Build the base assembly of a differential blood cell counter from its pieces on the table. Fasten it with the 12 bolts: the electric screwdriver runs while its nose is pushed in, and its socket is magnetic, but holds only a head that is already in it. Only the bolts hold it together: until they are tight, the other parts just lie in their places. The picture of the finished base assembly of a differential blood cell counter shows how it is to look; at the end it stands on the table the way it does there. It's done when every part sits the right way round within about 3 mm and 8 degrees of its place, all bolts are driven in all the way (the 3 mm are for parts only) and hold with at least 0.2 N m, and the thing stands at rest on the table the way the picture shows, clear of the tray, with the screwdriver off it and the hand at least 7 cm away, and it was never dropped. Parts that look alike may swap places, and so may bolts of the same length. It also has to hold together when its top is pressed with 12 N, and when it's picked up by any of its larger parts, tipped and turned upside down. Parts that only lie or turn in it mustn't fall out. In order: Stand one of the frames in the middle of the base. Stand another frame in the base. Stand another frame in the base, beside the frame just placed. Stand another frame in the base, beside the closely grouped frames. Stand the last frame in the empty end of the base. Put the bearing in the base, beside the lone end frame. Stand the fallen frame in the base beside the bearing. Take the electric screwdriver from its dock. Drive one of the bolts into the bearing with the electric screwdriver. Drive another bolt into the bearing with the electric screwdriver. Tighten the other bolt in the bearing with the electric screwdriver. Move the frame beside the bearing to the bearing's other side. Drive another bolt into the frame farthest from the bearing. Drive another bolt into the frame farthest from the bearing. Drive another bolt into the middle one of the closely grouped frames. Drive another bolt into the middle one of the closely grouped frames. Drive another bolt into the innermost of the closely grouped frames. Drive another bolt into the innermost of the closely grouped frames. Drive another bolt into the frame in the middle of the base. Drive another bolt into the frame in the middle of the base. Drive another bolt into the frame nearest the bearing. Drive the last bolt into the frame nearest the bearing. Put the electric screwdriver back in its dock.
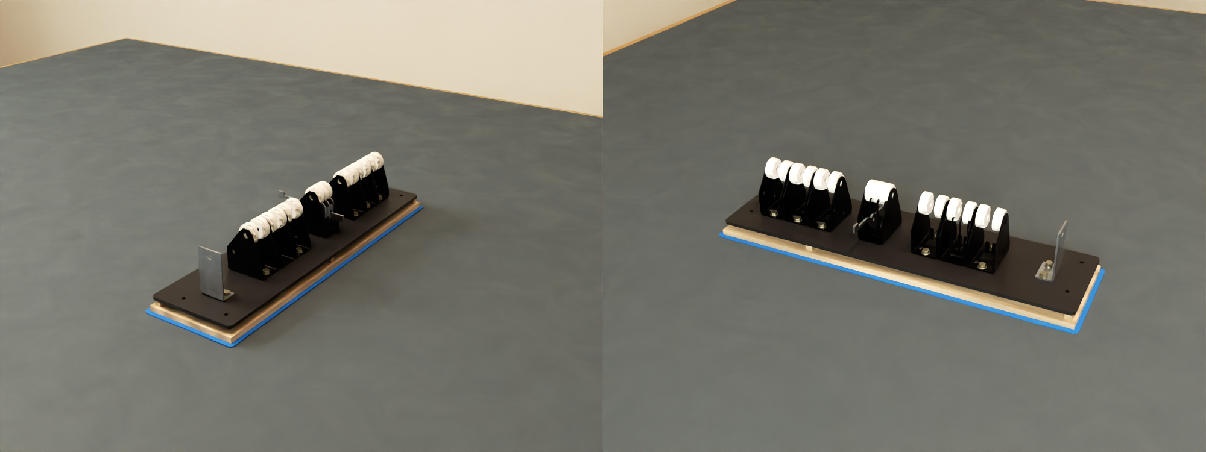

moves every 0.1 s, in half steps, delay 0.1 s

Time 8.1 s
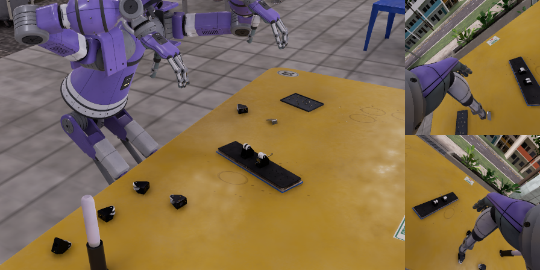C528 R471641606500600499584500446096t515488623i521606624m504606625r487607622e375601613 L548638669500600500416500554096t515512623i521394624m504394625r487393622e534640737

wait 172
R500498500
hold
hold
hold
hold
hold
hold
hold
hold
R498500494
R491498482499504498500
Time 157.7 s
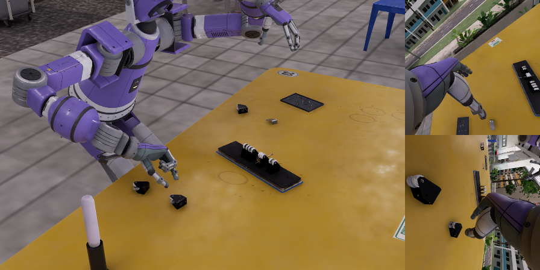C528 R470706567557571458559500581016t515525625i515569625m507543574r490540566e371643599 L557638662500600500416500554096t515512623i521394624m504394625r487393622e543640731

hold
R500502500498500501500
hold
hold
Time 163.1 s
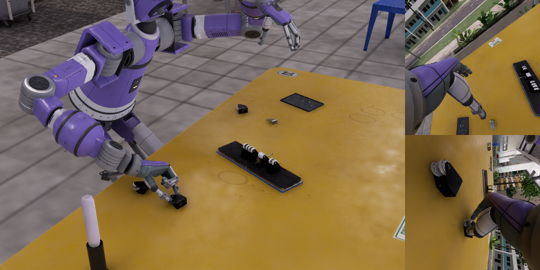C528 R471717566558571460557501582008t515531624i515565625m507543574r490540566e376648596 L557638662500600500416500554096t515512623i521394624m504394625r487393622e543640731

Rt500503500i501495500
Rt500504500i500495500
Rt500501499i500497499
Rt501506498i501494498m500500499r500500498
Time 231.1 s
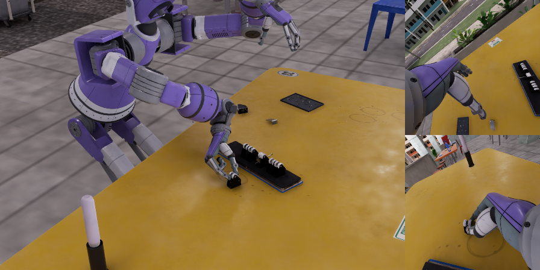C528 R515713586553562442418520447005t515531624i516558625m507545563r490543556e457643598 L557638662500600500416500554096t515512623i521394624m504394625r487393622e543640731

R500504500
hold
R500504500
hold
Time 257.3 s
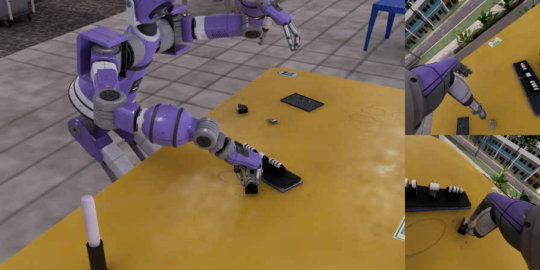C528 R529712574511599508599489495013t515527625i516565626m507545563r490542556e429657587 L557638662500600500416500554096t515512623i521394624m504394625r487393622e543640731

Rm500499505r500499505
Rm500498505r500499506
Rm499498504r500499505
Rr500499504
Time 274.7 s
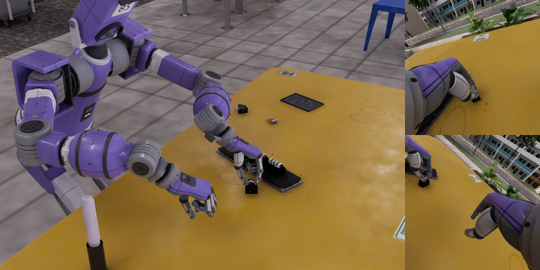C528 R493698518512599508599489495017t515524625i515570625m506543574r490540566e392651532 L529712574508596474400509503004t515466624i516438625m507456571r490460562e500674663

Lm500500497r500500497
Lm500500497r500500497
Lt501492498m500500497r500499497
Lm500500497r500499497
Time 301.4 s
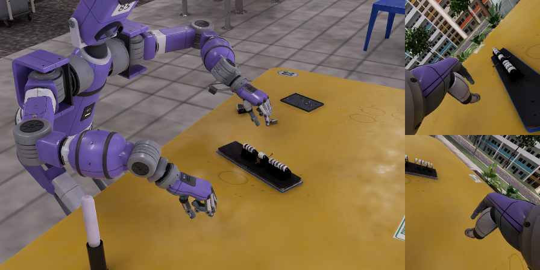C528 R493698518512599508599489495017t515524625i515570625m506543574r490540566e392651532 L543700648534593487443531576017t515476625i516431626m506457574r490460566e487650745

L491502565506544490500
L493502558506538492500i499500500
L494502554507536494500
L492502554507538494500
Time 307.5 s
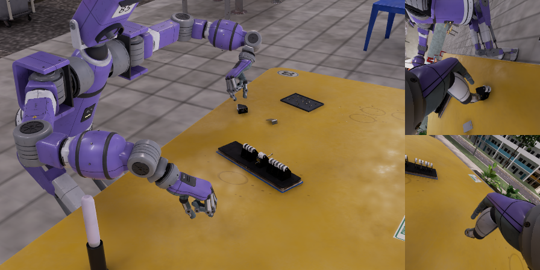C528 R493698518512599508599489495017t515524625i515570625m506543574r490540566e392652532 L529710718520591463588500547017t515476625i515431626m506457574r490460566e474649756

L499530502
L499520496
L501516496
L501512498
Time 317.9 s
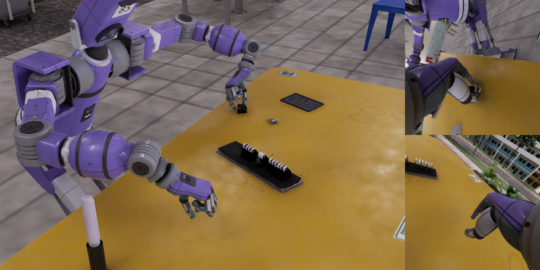C528 R494698518512599508599489495017t515524625i515570625m506543574r490540566e392652532 L529716718520591463588500547017t515475625i515431625m507456574r490460566e475650755

L494462508
L493448510
L500440500
L513446480
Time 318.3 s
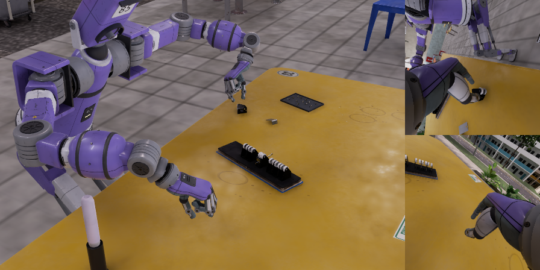C528 R493698518512599508599489495017t515524625i515570625m506543574r490540566e392652532 L528706719520591463588500547017t515475625i515431625m507456574r490460566e472648757

L516468475498500501500
L510498485
L501512496
hold
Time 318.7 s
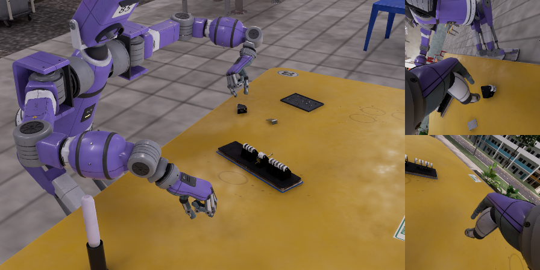C528 R494698518512599508599489495017t515524625i515570625m506543574r490540566e392652532 L530704716520591462588500547017t515475625i515431625m507456574r490460566e474648755

L500502500
hold
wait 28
L499504502500502500500
L498516509500506500500
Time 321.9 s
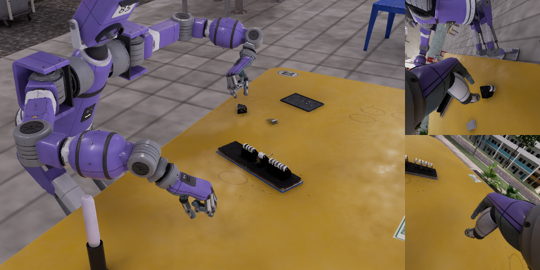C528 R493698518512599508599489495017t515524625i515570625m506543574r490540566e392652532 L530705716520590462588500547017t515475625i515431625m507456574r490460566e474648755

L495532514500512500500
L495542514502514499500
L495546512502512499500
L498536507500508500500
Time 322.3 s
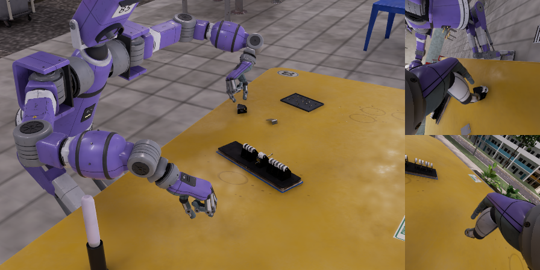C528 R494698518512599508599489494017t515524625i515570625m506543574r490540566e392652532 L529712719517591461592500539017t515475625i515431625m507456574r490460566e476649754

L501524502
L501518498
L501514496
L501510498
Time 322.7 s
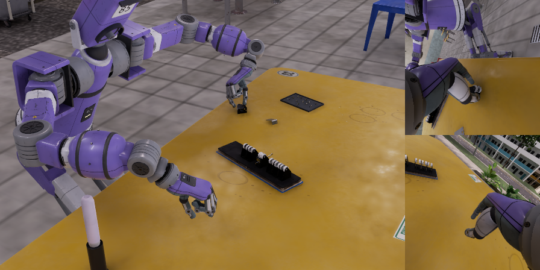C528 R493698518512599508599489495017t515524625i515570625m506543574r490540566e392652532 L529717719516591461593500538017t515475625i515431625m507456574r490460566e478650753

hold
L500500500
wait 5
L498500499
Lt500496500i500503500
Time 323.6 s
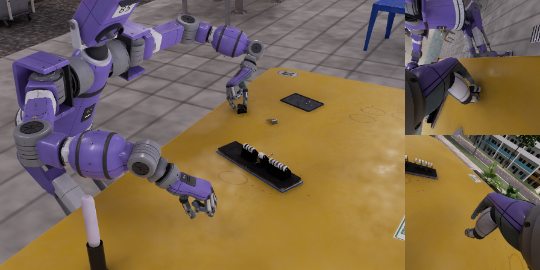C528 R493698518512599508599489495017t515524625i515570625m506543574r490540566e392652532 L529717719516591461593500538017t515475625i515431625m507456574r490460566e478650753

Lt500494500i500504500
L500498500i500504500
Lt500495500i500505500
Lt500496500i500505500
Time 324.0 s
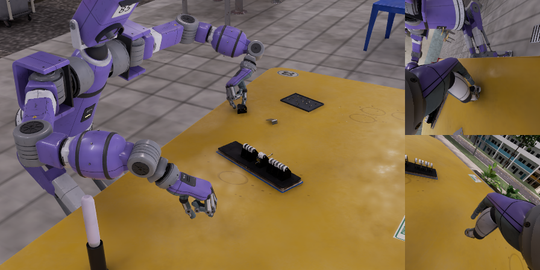C528 R494698518512599508599489495017t515524625i515570625m506543574r490540566e392652532 L529717718516591461592500538009t515470625i516434625m507456574r490460566e478650753

Lt500495500i500505500
Lt500499500i500501500
Lt500495498i500505498
Lt500491497i501509497m500500497r500500497
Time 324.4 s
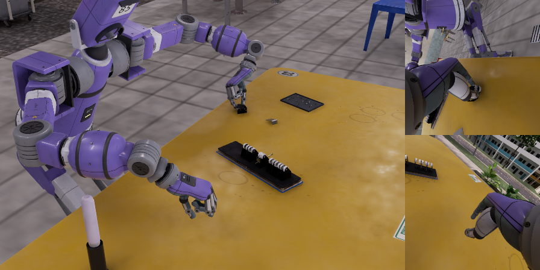C528 R493698518512599508599489495017t515524625i515570625m506543574r490540566e392652532 L529717718516591461592500538005t515468625i515438625m507456574r490460566e478650753

hold
Lm500500497r500500497
Lt501491498m500500497r500500497
Lm500500497
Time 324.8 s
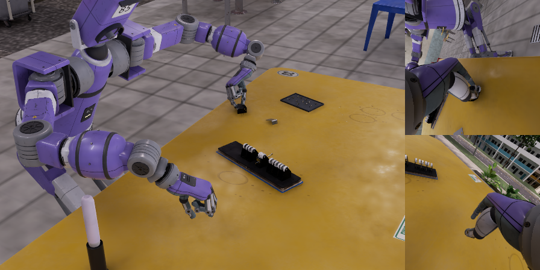C528 R494698518512599508599489495017t515524625i515570625m506543574r490540566e392652532 L529717718516591461592500538005t515467624i515438625m507456570r490460561e478650753

Lm500500497r500500497
Lm500500497r500499497
Lm500500497
Lm500500497r500499498
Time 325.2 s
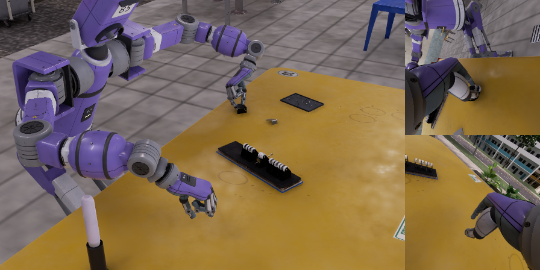C528 R494698518512599508599489495017t515524625i515570625m506543574r490540566e392652532 L529717718516591461593500538005t515467625i515438625m507456565r490458557e478650753

Lm500500497r500499498
hold
Lm500499498r500499499
Lr500499499
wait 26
Lt501491497
hold
hold
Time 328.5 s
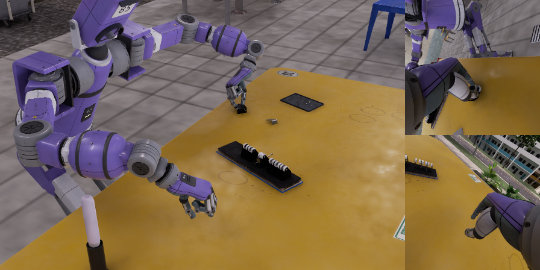C528 R494698518512599508599489495017t515524625i515570625m506543574r490540566e392652532 L529717718516591461593500538005t515467624i515438625m507455563r490457556e478650753

hold
hold
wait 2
L500490500t501492498
L500474500
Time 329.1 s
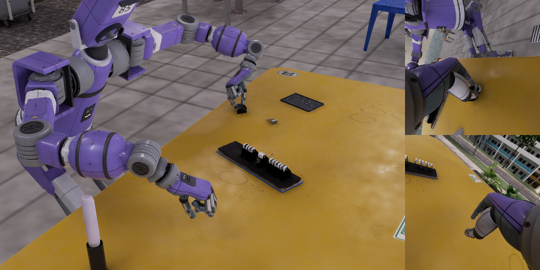C528 R494698518512599508599489495017t515524625i515570625m506543574r490540566e392652532 L529716718516591461593500538005t515467624i515438625m507455563r490457556e478650753

L504466493497488511500
L511472480493472527500
L517482470490458538500
L519492470487452543500
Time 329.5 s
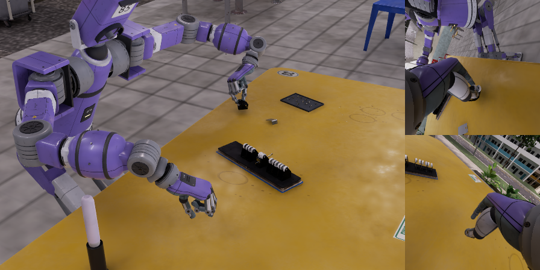C528 R494698518512599508599489494017t515524625i515570625m506543574r490540566e392652532 L531711715509591459584516553005t515467624i515438625m507455563r490457556e480651751

L519498470486450545500
L520500467486450545500
L516500475490460538500
L512498482493472527500
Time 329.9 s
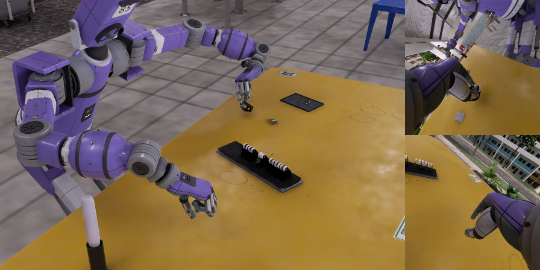C528 R494698518512599508599489495017t515524625i515570625m506543574r490540566e392652532 L534710708494587451550545574005t515467624i515438625m507455563r490457556e485654747

L506498486493482519500
L506500486495484518500
L507500488495484518500
L509500487493482521500
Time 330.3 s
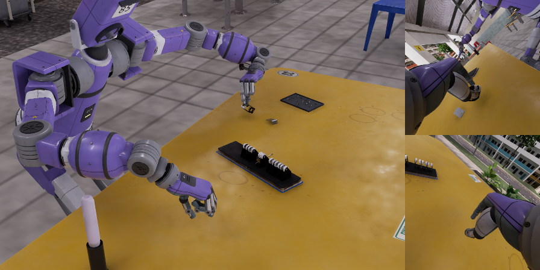C528 R494698518512599508599489495017t515524625i515570625m506543574r490540566e392652531 L535710705489584447534553577005t515467624i515438625m507455563r490457556e485657746

L510498483491478527500
L513498478491472534500
L517500472488468541500
L521500469488466547500
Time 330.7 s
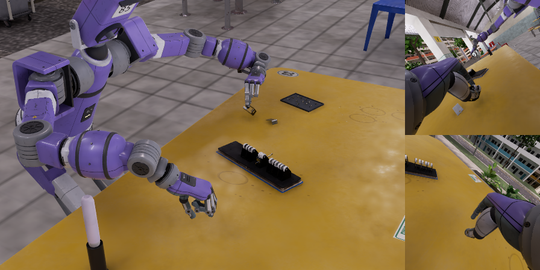C528 R493698518512599508599489495017t515524625i515570625m506543574r490540566e392652532 L538709700479576438503564577005t515467624i515438625m507455563r490457556e484665746

L523500463488464553500
L524500460489464559500e486548494
L526500458492468560500e487546491
L526500453496470561500e489540491
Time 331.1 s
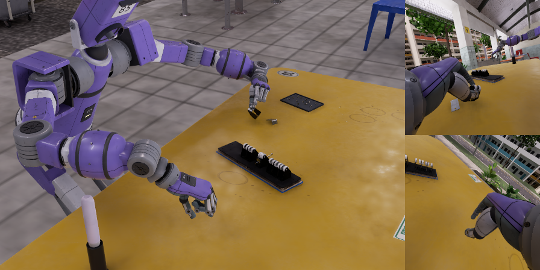C528 R493698518512599508599489495017t515524625i515570625m506543574r490540566e392652532 L542709692468562428463561570005t515467624i515438625m507455563r490457556e482674744

L527498449501472562500e493532490
L529498446507476562500e498526486
L530498444513478563500e506520484
L532498441520480563500e513514480
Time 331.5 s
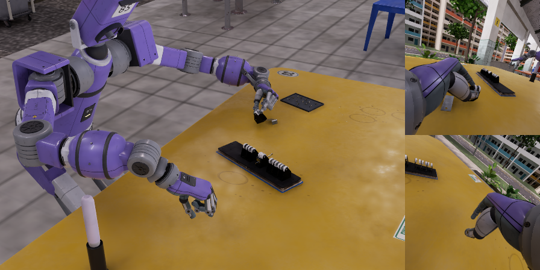C528 R493698518511599508599489495017t515524625i515570625m506543574r490540566e392652532 L547709681456548424429533562005t515467624i515438625m507455563r490457556e481680741

L532496441523480562500
L530496444528482557500
L526500453525486545500
L517512472518490526500
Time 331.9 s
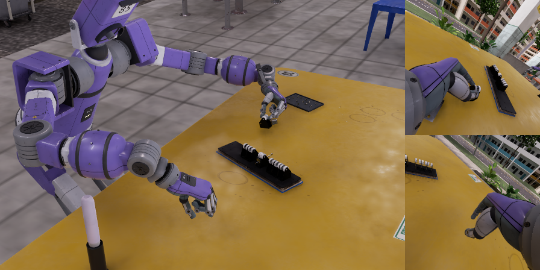C528 R493698518512599508599489494017t515524625i515570625m506543574r490540566e392652532 L552708670447542427417492556005t515467624i515438625m507455563r490457556e487678736

L507520488510494514500
L501512496
hold
L500500500
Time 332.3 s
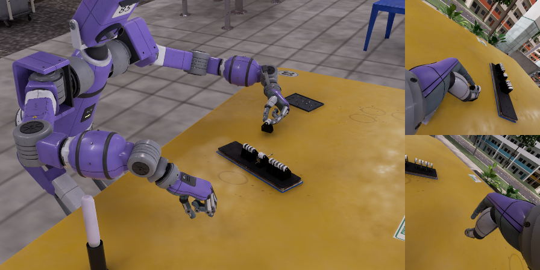C528 R494698518512599508599489495017t515524625i515570625m506543574r490540566e392652532 L553710668446542427417484553005t515467624i515438625m507455563r490457556e488679734

hold
hold
hold
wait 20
L500502500498500501500
